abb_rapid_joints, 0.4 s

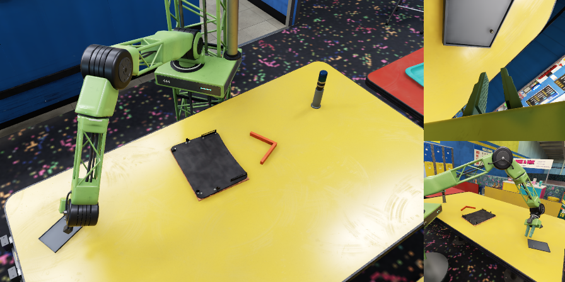R joints -2 60 80 -41 76 4, 912 -128 829, -41 -65 -65, 48 -75 45, 26. Torso joints 630. Base. Camera 1447 642 1971, -63 -24 -73, -33 94 -3
MoveAbsJ [-1.7,60.3,80.4,-40.7,76.5,3.8], vmax, fine, tool0;
g_MoveTo 26.0;
Set_torso [630.1];
Set_base [0.0,0.0,0.0];

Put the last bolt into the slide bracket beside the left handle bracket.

MoveAbsJ [-2.0,64.4,75.1,-44.5,82.2,-12.6], vmax, fine, tool0;
